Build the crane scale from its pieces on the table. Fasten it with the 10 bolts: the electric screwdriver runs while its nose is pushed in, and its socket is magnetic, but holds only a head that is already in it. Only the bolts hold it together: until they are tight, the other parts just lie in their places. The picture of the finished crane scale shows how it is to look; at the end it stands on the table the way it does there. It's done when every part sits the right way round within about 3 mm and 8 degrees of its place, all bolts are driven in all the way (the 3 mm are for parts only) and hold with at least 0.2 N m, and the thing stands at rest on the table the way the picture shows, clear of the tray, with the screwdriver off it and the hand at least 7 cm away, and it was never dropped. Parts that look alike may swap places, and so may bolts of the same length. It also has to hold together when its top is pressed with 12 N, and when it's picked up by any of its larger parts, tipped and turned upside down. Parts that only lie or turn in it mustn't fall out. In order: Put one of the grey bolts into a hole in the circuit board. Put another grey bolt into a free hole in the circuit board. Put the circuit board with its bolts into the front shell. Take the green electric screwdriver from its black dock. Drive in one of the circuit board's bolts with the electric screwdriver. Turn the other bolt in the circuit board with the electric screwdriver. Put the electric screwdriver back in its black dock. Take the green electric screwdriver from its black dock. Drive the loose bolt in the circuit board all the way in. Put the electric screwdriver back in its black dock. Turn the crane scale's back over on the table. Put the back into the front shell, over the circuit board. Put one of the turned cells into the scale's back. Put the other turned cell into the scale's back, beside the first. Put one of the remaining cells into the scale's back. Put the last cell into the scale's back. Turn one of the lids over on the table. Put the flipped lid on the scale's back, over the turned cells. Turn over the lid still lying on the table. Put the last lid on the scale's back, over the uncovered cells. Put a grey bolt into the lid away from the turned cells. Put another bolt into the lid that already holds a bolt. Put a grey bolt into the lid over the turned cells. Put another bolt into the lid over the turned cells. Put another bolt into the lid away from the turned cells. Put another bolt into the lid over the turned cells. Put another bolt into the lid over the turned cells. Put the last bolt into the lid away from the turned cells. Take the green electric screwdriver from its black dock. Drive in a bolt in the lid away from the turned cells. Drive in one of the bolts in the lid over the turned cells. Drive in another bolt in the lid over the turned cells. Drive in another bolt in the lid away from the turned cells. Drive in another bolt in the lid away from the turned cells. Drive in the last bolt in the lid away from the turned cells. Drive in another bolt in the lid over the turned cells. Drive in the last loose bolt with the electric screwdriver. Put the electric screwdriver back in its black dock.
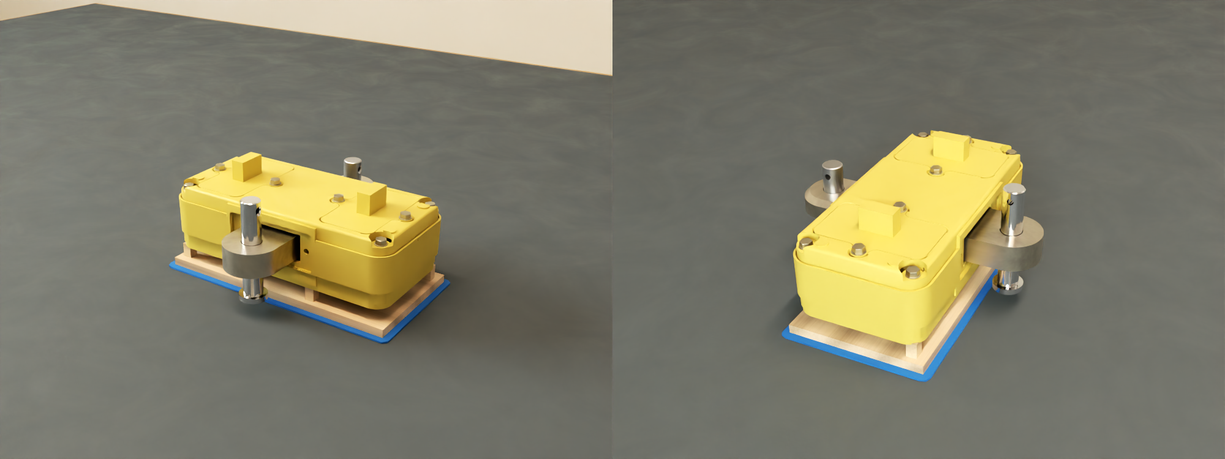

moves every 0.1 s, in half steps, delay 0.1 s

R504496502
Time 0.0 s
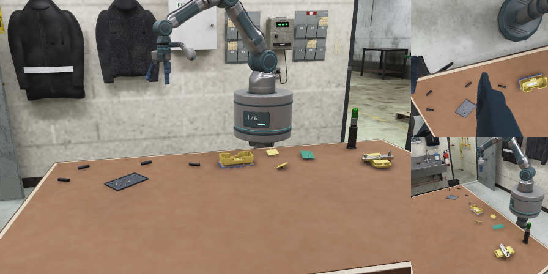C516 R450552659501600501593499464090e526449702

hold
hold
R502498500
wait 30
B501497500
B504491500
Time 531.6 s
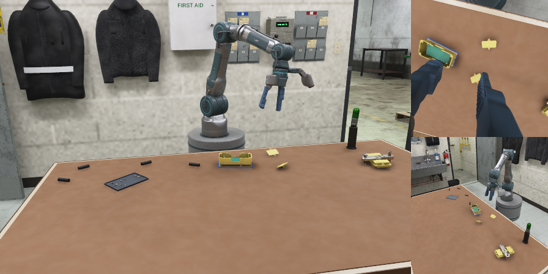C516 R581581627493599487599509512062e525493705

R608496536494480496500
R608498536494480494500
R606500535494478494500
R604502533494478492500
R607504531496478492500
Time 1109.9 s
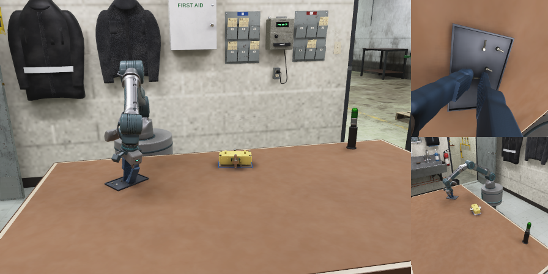C516 R417637564481596522436471572013e415535635

R498500502508500508500
hold
R498500502502500502500
hold
hold
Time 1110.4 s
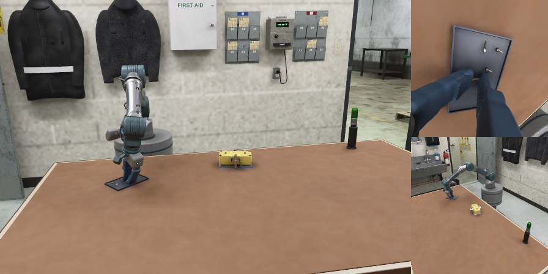C516 R417637563476593527438463569013e417540632

hold
R498500504
R498506504
R498510504
R496516504
R496518504
hold
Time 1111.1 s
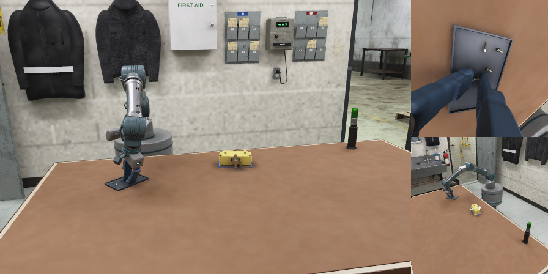C516 R417637563475593527438463569012e417540632

R496518504500500500497
hold
hold
hold
hold
hold
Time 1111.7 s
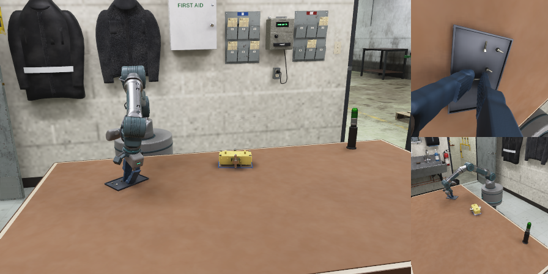C516 R417637563475593527438463569011e417540632

hold
hold
R496518504500500498500
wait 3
R496518504494500494500
R496516504485500485500
R496516504477500481500
R496514502477500479500
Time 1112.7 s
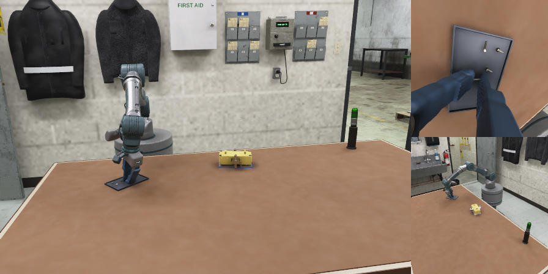C516 R417637563479595523437469571011e415537634

R496514502477500479500
R496514504477500479500
R498514504477500479500
R498512504477500479500
R498512504477500479500
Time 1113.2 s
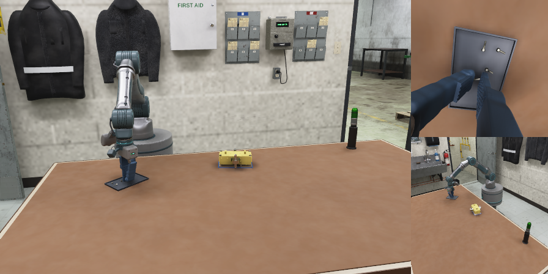C516 R417637563499600501433498574010e409523643

R498514504479500479495
R496514504485502485495
R496514504494502494495
hold
hold
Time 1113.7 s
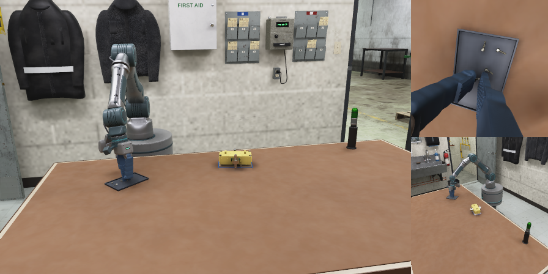C516 R417636563514598485435521573005e404517649

R500512504498500498494
R500506504492500494500
R498504504492500494500
hold
hold
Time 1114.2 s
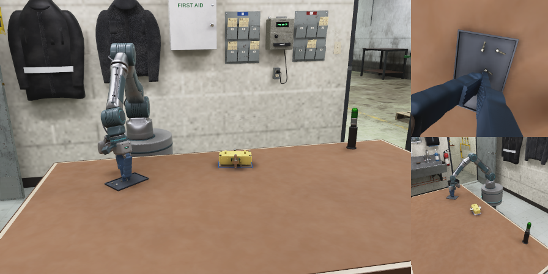C516 R417637563517597481436526572000e403516651

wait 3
R498504504
R498502502
R496500502
R496498502
hold
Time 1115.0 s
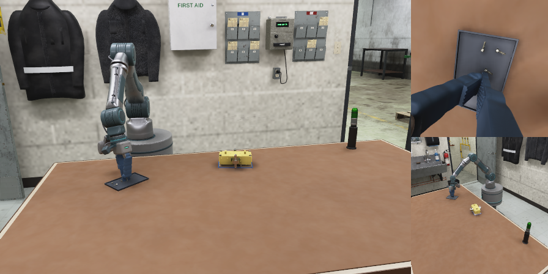C516 R417636563517597481436525572000e403516651

R498498502500500502500
R500496502500500500500
hold
hold
hold
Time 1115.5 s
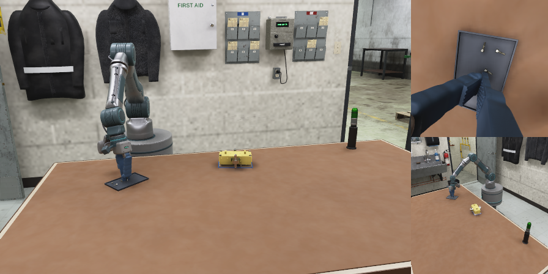C516 R416636563517597482436525572000e403515651

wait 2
R498498504500500502500
R498498504502500504500
R500496504
R500496504502500502500
R498496506
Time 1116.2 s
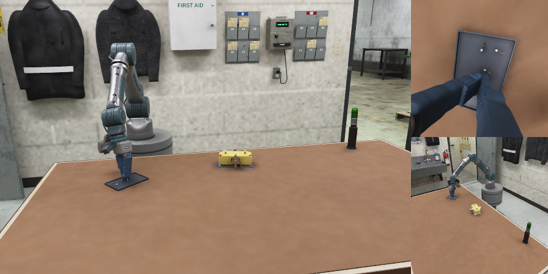C516 R416636563515597483435523573000e403515651

hold
R496494504502500500500
R496490504504500502500
R498488504506500504500
R500486502508500508514
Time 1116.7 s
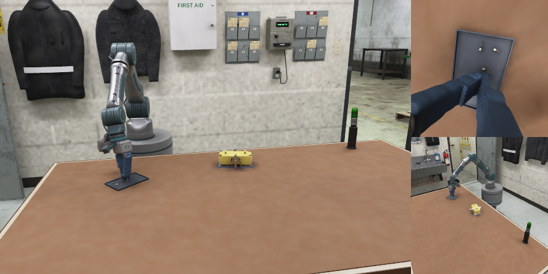C516 R416635564514598485435521573000e403515651

R500482504513500513509
R498476502517500515500
R494482500517504519500
R490490497517512525508
R486494495520522541500
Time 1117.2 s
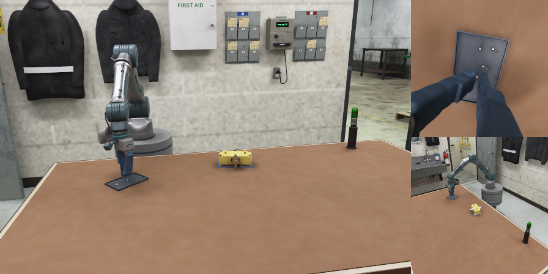C516 R415631564502600496434504575008e407518648

R482492495523530557500
R484490497516534571500
R486486501504534578500
R492484506490532582500
R494486508478528583500
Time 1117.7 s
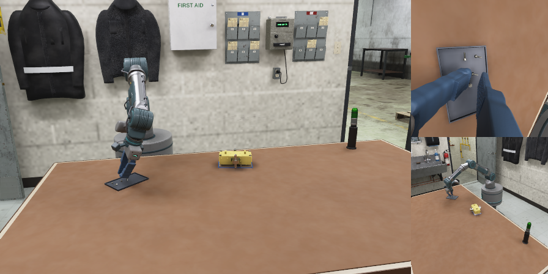C516 R412629563454587516465466587016e421533637

R496492508464522582500
R499498510454516580500
R501500510454510568500
R503504510461506554500
R502504508474504533500
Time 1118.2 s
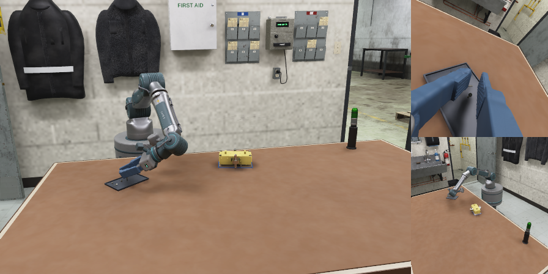C516 R411627564410543509503486599016e438550633

R502506508487500517500
hold
R498500504
hold
hold
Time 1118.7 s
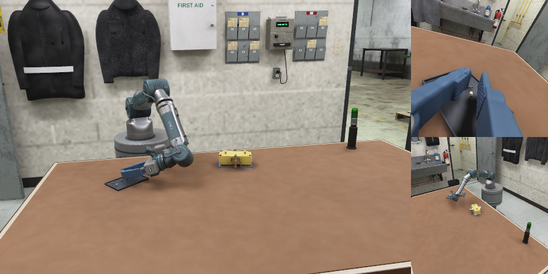C516 R412629565404528505505500600016e441555633

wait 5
R498498502500500500496
R498500502
R498504500
R500508500
R500510498
R500506500
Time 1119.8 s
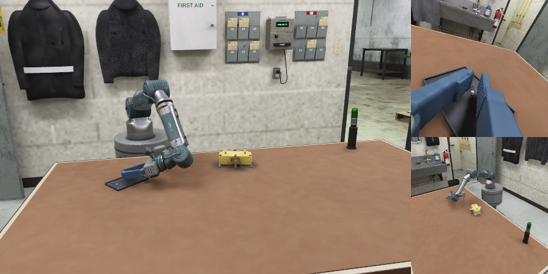C516 R412630565404528505505499600012e441557632

R498502500
R498500502
R498498502498502498497
hold
hold
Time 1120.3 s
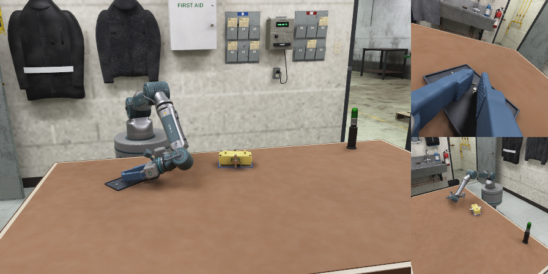C516 R412632565404529506506500600012e441558632

hold
R498498502500500500491
hold
hold
hold
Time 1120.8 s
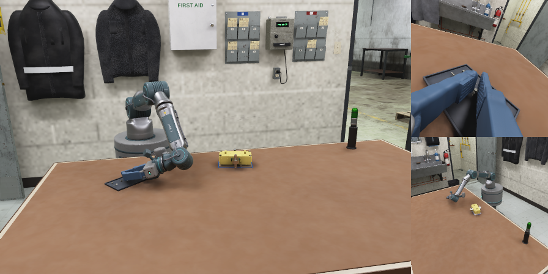C516 R412631564404529506506500600006e441558631

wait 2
R500496502
R500494504
R500490504
R498480502
R498472500
R498474502
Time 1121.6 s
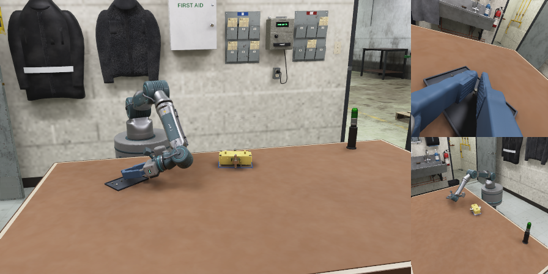C516 R412629564404529506506500600006e441557632

R500480502
hold
R500494502
hold
hold
hold
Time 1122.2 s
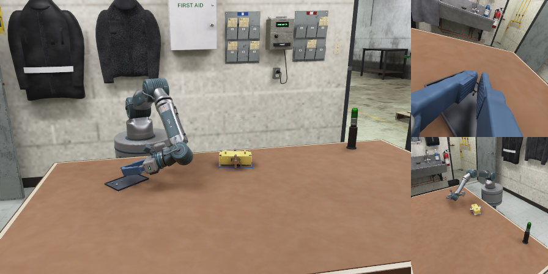C516 R412626564404529506506500600006e440555633

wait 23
R500486502
R500474502
R512460507498504496500
R527454511495510490500
R553460521489522479500
R575474530486530469500
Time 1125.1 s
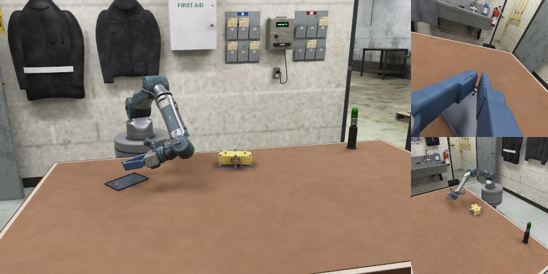C516 R415620565406532508509501600006e441551634

R592488535484536463500
R602496535482542461500
R604500535482546461500
R606502537484550463500
R608504540486554465500
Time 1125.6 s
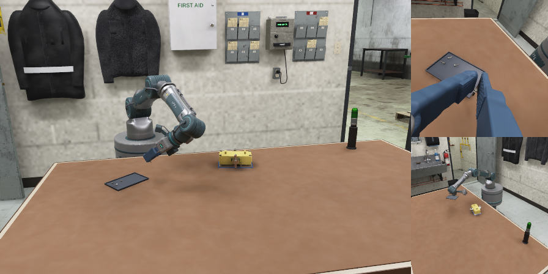C516 R438617573427561529543508590006e444552636

R610506538488556465500
R610504538492558468500
R608498540494562470500
R608496540497564474500
R606490537501566474500
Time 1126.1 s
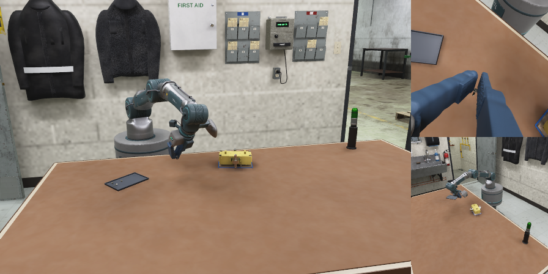C516 R464618581462580548578500562006e444555634

R608492538505566476500
R608492538507568478500
R610494538511568481500
R610492534513568481500
R609490532519570481500
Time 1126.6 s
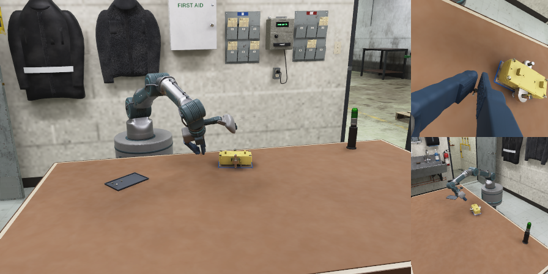C516 R496616591514580558598481502006e443548637

R607488531523570483500
R605488531527568485500
R605490531529568485500
R604492533533568486500
R606490535537566486500
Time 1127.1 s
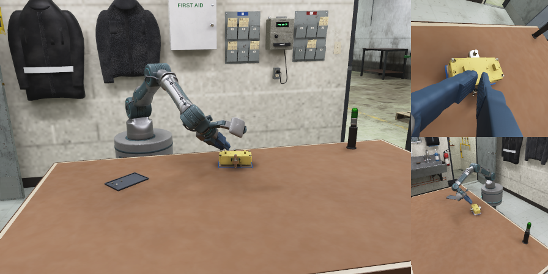C516 R524614599558563551578476442006e443538643

R604492533539560486500
R597494527537556488500
R573496520529544489500
R547496514518528493500
R522496507510514497500
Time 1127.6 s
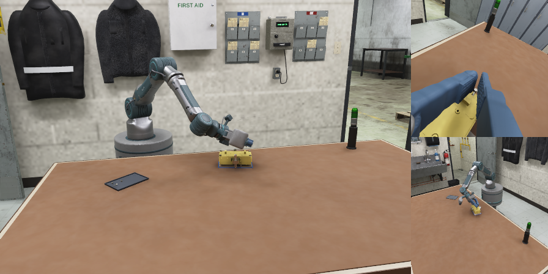C516 R549612606585542531536494407006e448532651

hold
hold
hold
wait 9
R500500502
R500504500
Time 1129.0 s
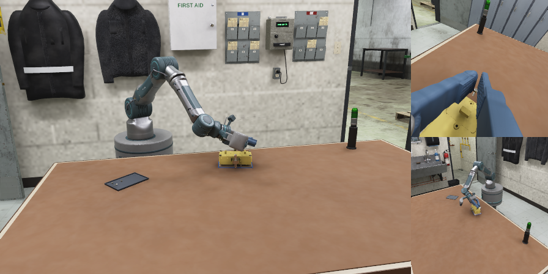C516 R552612606588540527531498405006e449532652

R498506500
R498506500
R498506500
R498506498
R498508500
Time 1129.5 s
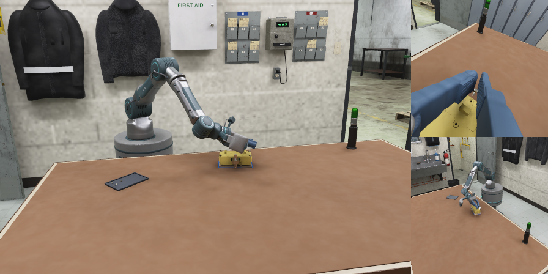C516 R552614606588540527531498405006e449533651

R498508502
R498508502
R496506500
R496506500
R498504502
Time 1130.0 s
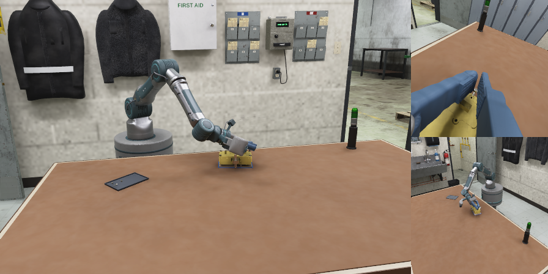C516 R552617605588540527531498405006e450535650

R500504502
R500502502
R500502502
hold
R500500504
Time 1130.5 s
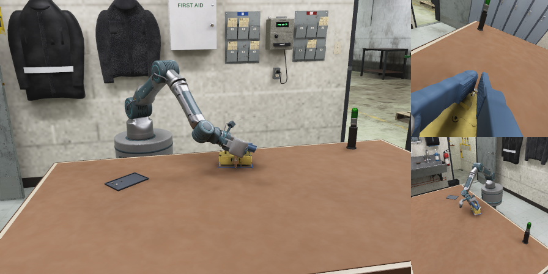C516 R552619605588540527531498405006e450536649

R500500502
R500500502
R498500502
R498500504
R500496502
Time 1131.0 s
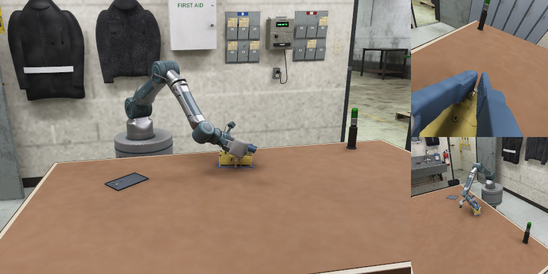C516 R552619605588540527531498405006e450536649

R500496502
hold
R498498504
hold
hold
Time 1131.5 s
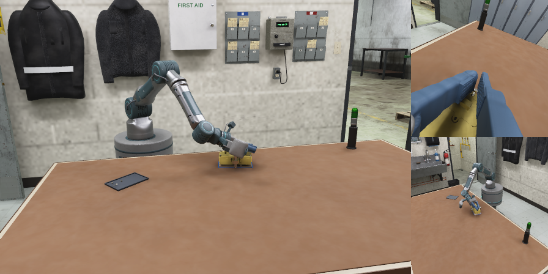C516 R552619605588540527531498405006e450536649

hold
hold
R498498504
R498498506
R498498506
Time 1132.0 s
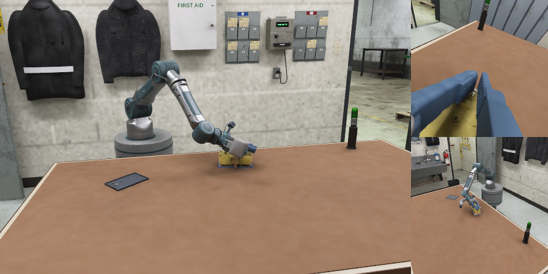C516 R552619605588540527531498405006e450536649

hold
hold
hold
R500498502
R500500500
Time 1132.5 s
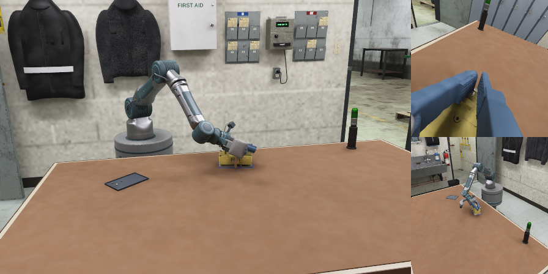C516 R552620605588540527531498405006e450536650

hold
hold
hold
hold
hold
